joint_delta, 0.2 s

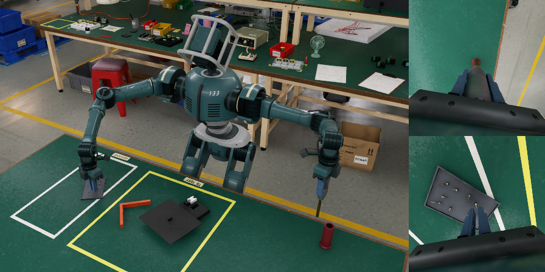R joints 88 42 -111 69 -83 69 -144, 553 -322 33, 0 0 -100, 18 98 0, 8. L joints 98 87 -77 73 -95 109 -114, 356 627 261, 0 -1 -100, -99 17 0, 37. Torso joints 347. Base. Camera 1550 816 1202, -74 -42 -53, -49 87 -1

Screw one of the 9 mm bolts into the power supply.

R497499500498500498499501 L501500501500500502501463 B500500500
